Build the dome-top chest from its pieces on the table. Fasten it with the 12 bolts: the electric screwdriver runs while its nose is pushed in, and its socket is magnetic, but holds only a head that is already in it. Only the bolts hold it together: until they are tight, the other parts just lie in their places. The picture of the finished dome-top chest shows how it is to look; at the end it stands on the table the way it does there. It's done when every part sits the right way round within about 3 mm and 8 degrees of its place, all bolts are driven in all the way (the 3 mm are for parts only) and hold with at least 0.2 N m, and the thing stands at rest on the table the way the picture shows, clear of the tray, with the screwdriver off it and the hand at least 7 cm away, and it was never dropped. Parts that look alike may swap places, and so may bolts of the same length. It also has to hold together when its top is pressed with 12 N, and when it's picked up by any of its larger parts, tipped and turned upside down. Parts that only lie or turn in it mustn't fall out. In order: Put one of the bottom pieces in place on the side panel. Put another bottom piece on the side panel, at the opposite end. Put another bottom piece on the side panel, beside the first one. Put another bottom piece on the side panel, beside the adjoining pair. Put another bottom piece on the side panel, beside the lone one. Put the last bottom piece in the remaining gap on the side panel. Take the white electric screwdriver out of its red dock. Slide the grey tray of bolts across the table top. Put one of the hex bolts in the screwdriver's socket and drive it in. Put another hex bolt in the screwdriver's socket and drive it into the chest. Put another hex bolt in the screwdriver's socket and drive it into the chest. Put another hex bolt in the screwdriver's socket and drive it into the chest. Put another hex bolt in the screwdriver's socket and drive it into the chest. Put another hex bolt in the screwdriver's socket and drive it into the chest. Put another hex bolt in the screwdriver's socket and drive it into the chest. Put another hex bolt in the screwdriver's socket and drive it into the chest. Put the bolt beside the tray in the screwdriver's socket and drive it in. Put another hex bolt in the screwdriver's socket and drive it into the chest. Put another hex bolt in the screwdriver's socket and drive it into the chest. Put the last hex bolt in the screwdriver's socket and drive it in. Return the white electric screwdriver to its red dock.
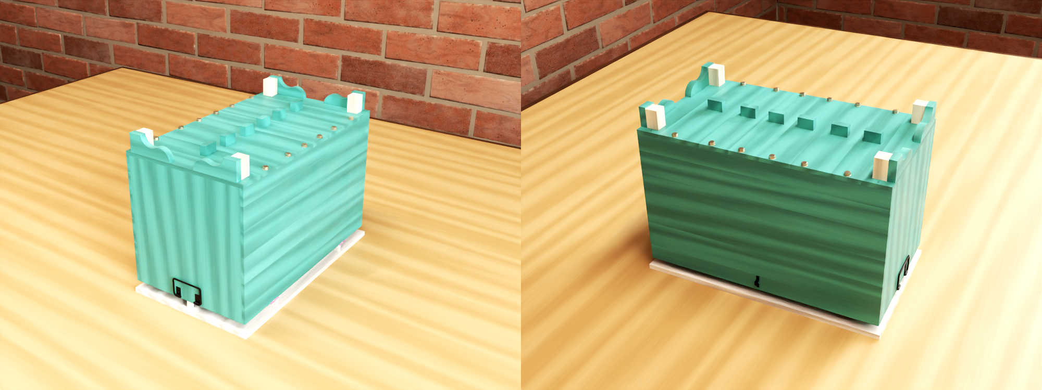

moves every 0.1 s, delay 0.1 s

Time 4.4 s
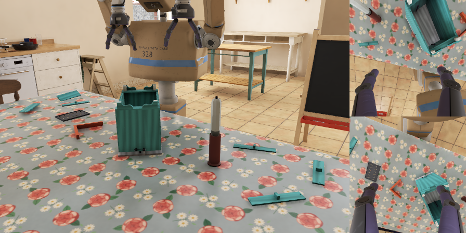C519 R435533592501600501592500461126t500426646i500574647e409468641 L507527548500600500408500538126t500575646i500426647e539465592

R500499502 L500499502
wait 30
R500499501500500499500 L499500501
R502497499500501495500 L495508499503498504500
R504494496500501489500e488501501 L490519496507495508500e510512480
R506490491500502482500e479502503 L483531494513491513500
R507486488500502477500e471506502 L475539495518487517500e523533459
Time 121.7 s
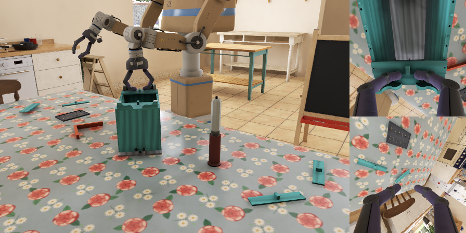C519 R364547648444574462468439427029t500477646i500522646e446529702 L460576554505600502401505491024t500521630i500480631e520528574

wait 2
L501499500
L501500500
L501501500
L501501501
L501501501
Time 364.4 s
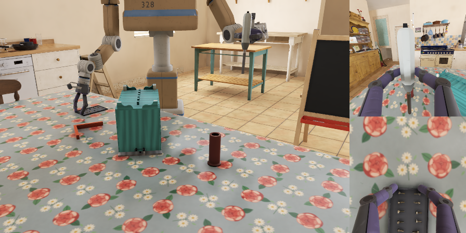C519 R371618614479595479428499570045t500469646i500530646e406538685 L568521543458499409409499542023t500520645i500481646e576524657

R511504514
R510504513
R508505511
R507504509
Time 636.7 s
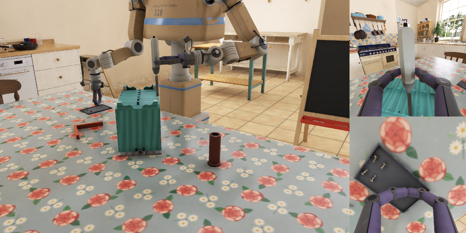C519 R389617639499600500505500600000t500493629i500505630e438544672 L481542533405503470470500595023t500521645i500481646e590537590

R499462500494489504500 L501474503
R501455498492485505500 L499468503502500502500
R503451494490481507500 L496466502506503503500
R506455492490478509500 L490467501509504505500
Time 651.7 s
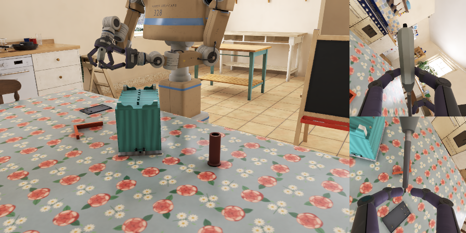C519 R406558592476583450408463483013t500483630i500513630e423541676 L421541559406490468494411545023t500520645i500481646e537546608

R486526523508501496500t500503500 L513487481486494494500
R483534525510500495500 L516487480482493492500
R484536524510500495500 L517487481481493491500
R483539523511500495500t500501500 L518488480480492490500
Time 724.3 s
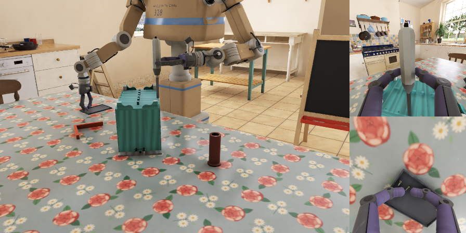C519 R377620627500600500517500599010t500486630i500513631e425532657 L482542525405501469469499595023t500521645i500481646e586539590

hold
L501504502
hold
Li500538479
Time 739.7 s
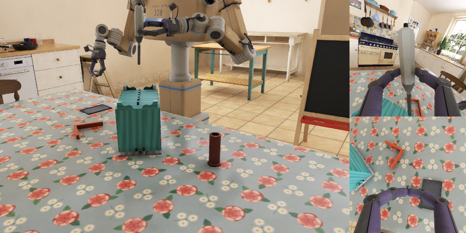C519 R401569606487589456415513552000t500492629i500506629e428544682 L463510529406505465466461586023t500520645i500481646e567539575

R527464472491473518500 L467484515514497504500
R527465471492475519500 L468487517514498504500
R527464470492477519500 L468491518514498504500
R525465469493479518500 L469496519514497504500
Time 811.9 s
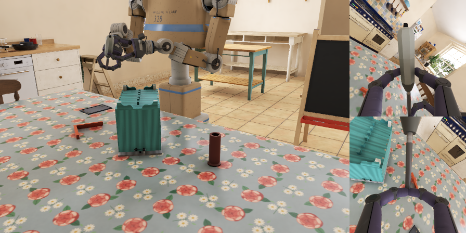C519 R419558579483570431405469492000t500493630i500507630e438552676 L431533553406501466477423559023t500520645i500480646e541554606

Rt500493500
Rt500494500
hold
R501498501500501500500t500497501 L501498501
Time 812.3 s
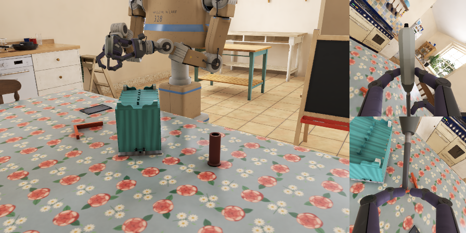C519 R419558579483570431405469492008t500487629i500512630e438552676 L431533553406502466477423559023t500520645i500480646e541554606

R499502506501504496500 L503494497499501501500
R497507512502508491500t500499501 L505490492497500501500
R494514520503513486500t500502500 L512488486491499503500
R491520527505518483500 L518489483486499504500t500475489
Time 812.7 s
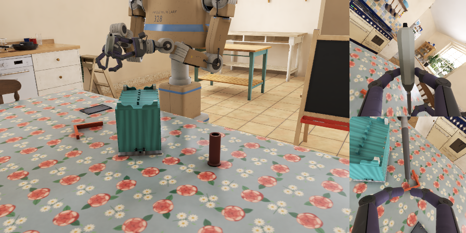C519 R419560582483572433403477499011t500485630i500512630e439552676 L432531551406500466478424562023t500520645i500480646e542554604

R489524533506522481500 L523491481483499505500
R487524535506523481500t500501500 L524492482483499504500
R486525536507525481500 L525494481483498503500i500540477
R486525536507525481500 L525494482484498503500
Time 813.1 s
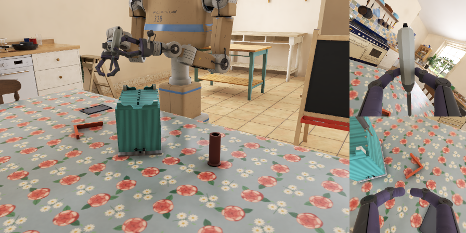C519 R414570596486582444404502528008t500487630i500512630e442554682 L441528543407487466480440577023t500520645i500480646e549555599

R485526536507526482500 L526495482486498502500
R485527537508527483500 L528496482486498501500
R485527537508527485500 L529497483487497499500
R485528538509527486500 L528497483488497498500
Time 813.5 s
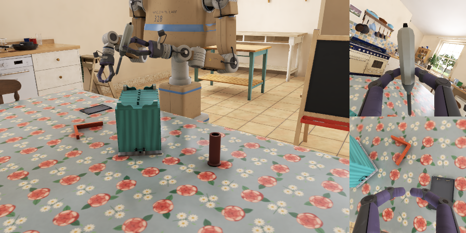C519 R407582612489591459427521565008t500487630i500512630e442555688 L454527535408478467478458588023t500520645i500480646e561554593

R485528537509528487500 L527496483489497497500
R485528536509528488500 L527497483490497496500
R484528535509528489500 L527497483491497495500
R485528533509528490500 L526497485492497494500
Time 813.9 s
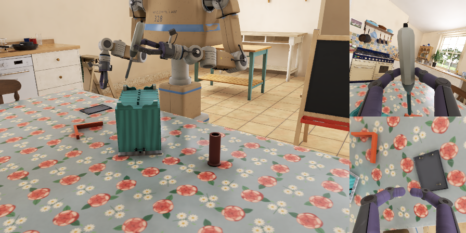C519 R401595626493596474462521590008t500487630i500512630e441555692 L465526528408479466472473592023t500520645i500480646e571551589

R486529532509528491500 L526498485492497492500
R486530531510529492500 L528500484493497490500
R488530529510530493500 L528501484493498488500
R490529525510529495500 L526503486494498487500
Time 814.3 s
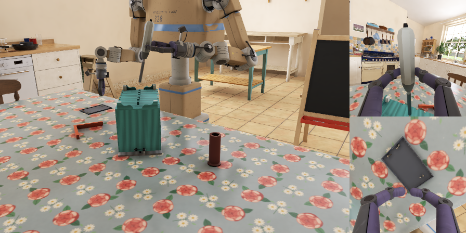C519 R396606637497599488499512599008t500487630i500512630e439555692 L475527522407486465467484593023t500520645i500480646e578548585

R493525518509525497500 L521508488494499486500
R495523513508521498500 L517512490495499486500
R498519506505513499500 L510515494497499491500
R500515503 L503514499
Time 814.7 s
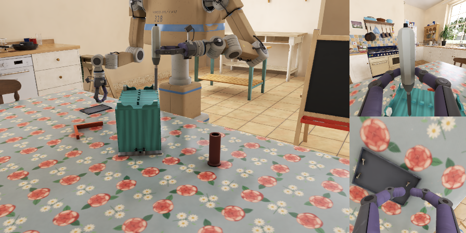C519 R393616644500600500532500595008t500487630i500512630e437555690 L483532517407502464464498593023t500520645i500480646e588542580

R500508501500501500500 L500508502
hold
R500499501
hold
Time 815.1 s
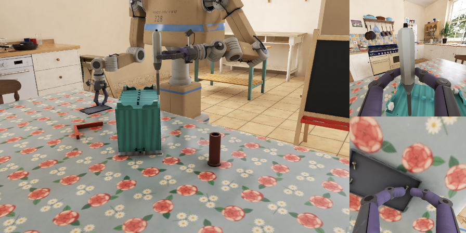C519 R393620644500600501534499594008t500487630i500512630e439555686 L484535516407502463463499593023t500520645i500480646e588542581

hold
hold
hold
hold
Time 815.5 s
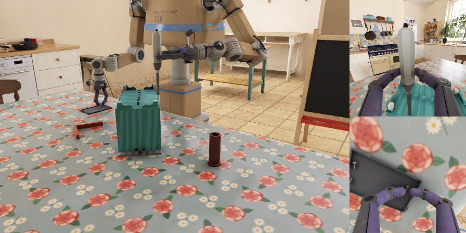C519 R393620644500600501534499594008t500487630i500512630e439555687 L484535516407502463463499593023t500520645i500480646e588542581

hold
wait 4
L500499502
L500501502
L500503502
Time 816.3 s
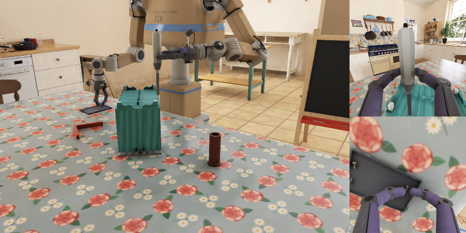C519 R393620644500600501534499594008t500487630i500512630e439555687 L483535516407502463463499593023t500520645i500480646e588542581

L500503502
L500502502
L500501502
hold
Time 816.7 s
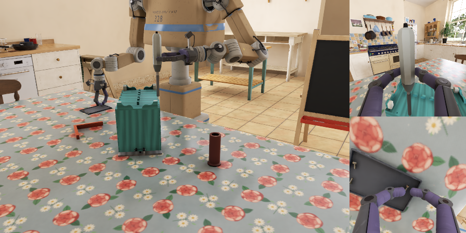C519 R393620644500600501534499594008t500487630i500512630e439555687 L483537517407502463463499593023t500520645i500480646e588542582

hold
L500498501
hold
hold
hold
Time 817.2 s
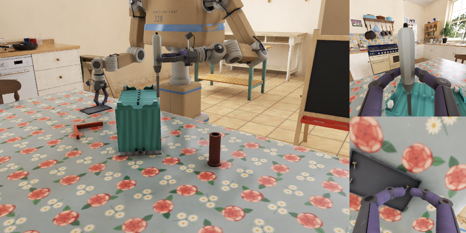C519 R393620644500600501534499594008t500487630i500512630e439555687 L483538517407502463463499593023t500520645i500480646e588542582

hold
hold
hold
hold
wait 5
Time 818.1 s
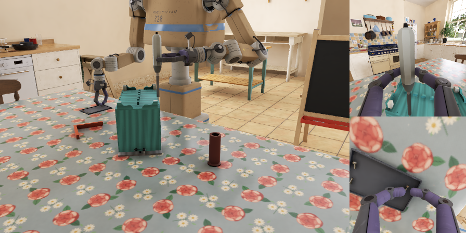C519 R393620644500600501534499594008t500487630i500512630e439555687 L483538517407502463463499593023t500520645i500480646e588542582

hold
L500498502
L500499502
hold
L500499502
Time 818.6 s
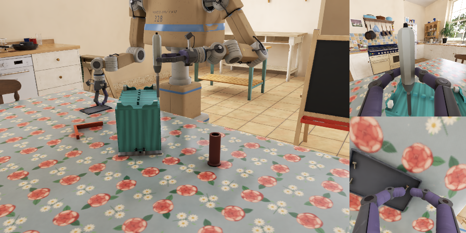C519 R393620644500600501534499594008t500487630i500512630e439555687 L483538517407502463463499593023t500520645i500480646e588542582

L500499502
L500500502
hold
hold
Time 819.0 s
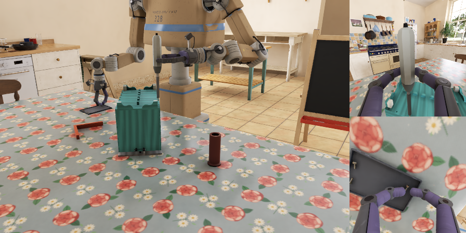C519 R393620644500600501534499594008t500487630i500512630e439555687 L483539517407502463463499593023t500520645i500480646e588543582

L500498501
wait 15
L500500502
L500503502
L500505502
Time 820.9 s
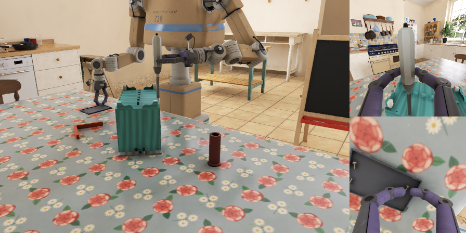C519 R393620644500600501534499594008t500487630i500512630e439555687 L483539517407502463463499593023t500520645i500480646e588543583

L500505501
L500506501
L500506502500500499500
hold
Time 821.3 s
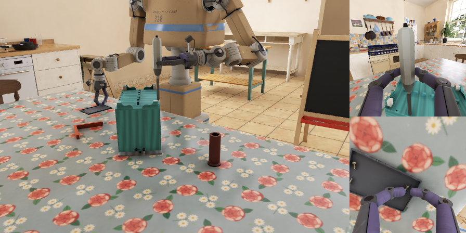C519 R393620644500600501534499594008t500487630i500512630e439555687 L483541517407502463463499593023t500520645i500481646e587543583

L501504501
hold
hold
L500503502
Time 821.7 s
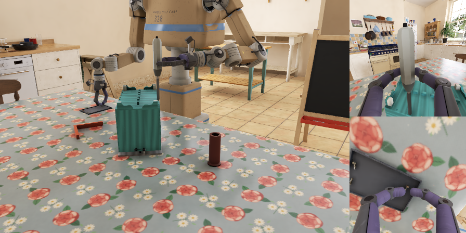C519 R393620644500600501534499594008t500487630i500512630e439555686 L484541517407502463463499593023t500520645i500481646e587543583

hold
Le497503501
L500504502
hold
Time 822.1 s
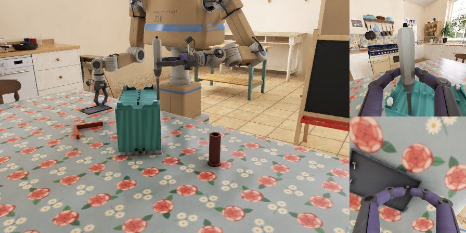C519 R393620644500600501534499594008t500487630i500512630e438555687 L483541517407502463463499593023t500520645i500481646e587544583

L501504502
hold
L501504501
L500505501
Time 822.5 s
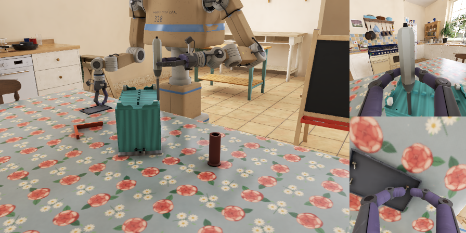C519 R393620644500600501534499594008t500487630i500512630e438555687 L484542517407502463463499593023t500520645i500481646e587544584

hold
L500504502
hold
L501504502
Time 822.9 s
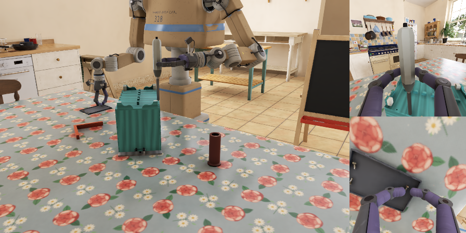C519 R393620644500600501534499594008t500487630i500512630e438555687 L483542517407502463463499593023t500520645i500481646e587544584

L501505502
hold
hold
hold
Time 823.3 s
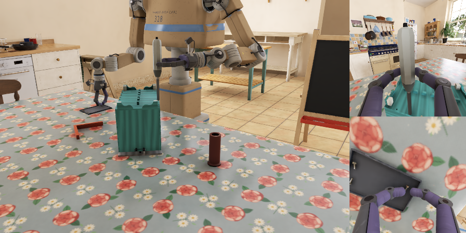C519 R393620644500600501534499594008t500487630i500512630e438555687 L483542517407501463463499593023t500520645i500481646e587544584

hold
hold
hold
hold
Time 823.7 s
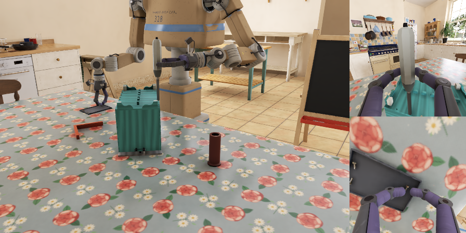C519 R393620644500600501534499594008t500487630i500512630e438555687 L483542517407501463463499593023t500520645i500481646e587544584

hold
L501505502
hold
hold
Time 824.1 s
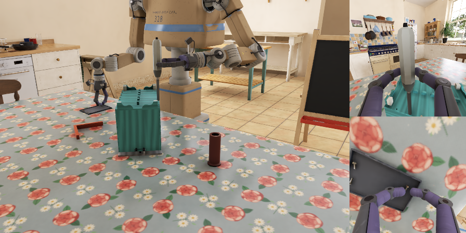C519 R393620644500600501534499594008t500487630i500512630e438555687 L483542517407501463463499593023t500520645i500481646e587544584

hold
L500504501
hold
L500505501
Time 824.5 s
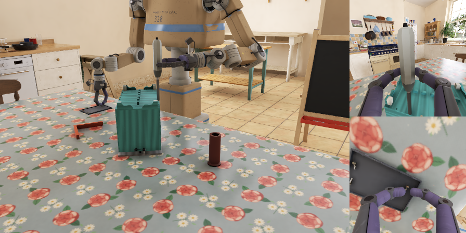C519 R393620644500600501534499594008t500487630i500512630e438555687 L483542517407502463463499593023t500520645i500481646e586544584

hold
hold
L501504502
hold
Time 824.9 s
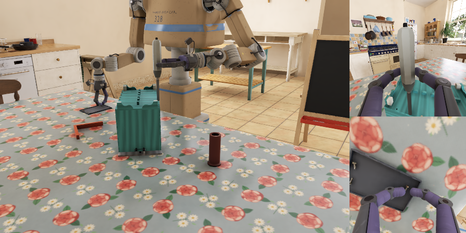C519 R393620644500600501534499594008t500487630i500512630e438555687 L483542516407501463463499593023t500520645i500481646e586544584

R501501500500501500500 L501505502
R501503500
R500504500
R500504500 Lt500470486i500533484
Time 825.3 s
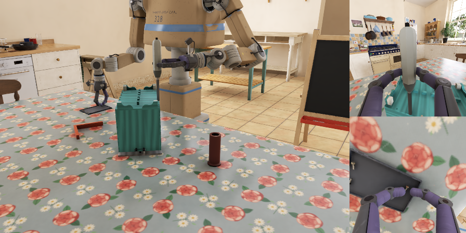C519 R393621644500600501535499594008t500487630i500512630e439555685 L483543516407501463463499593023t500524647i500484643e586545584

R499503499 Lt500469485
R499502498 Li500535481
R498502497 Lt500472487i500537479
R498501497 Lt500473488i500538479
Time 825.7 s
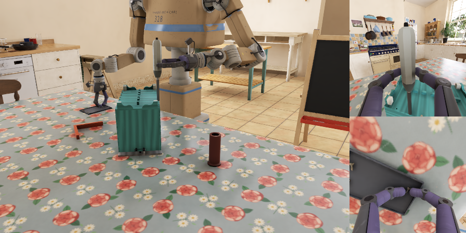C519 R393622643500600501535499594007t500487630i500511629e439554683 L484543517407501463463499593023t500521645i500481646e586544584

R499500497i500501502
R499500498
Ri500501502
R500501500
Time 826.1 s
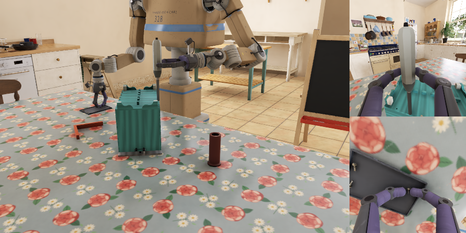C519 R392622642500600501535499594007t500488630i500512630e439554682 L483543517407501463463499593023t500521646i500481646e586544584

hold
hold
hold
Rt500499501
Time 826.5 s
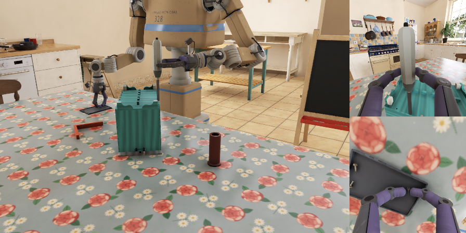C519 R392622642500600501535499594008t500488630i500512630e439554682 L484543517407501463463499593023t500521646i500481646e586544584

hold
Lt500473487
Re501497490
hold
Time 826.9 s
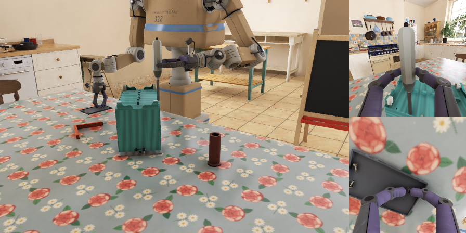C519 R392622642500600501535499594008t500488630i500512630e439554682 L484543517407501463463499593023t500521646i500481646e586544584

hold
hold
Rt500498501
hold
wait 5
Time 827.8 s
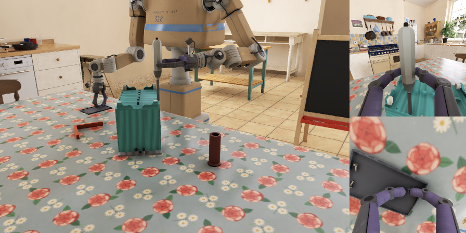C519 R392622642500600501535499594008t500488630i500512631e439553680 L484543516407501463463499593023t500521645i500481646e586544584

hold
hold
hold
hold
Rt500499502
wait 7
Rt500504501i500495501
R501500501t500504500i500495500
R500500502t500505500i500495500
Rt500504500i500495500
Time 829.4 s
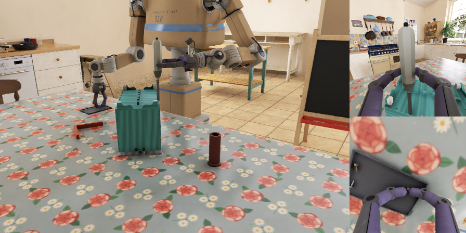C519 R392622641500600501535499594001t500491630i500508631e439553680 L483543516407501463463499593023t500521645i500481646e586544584

Rt500504500
R501500501t500500499i500498498
Rt500501497i500495496
hold
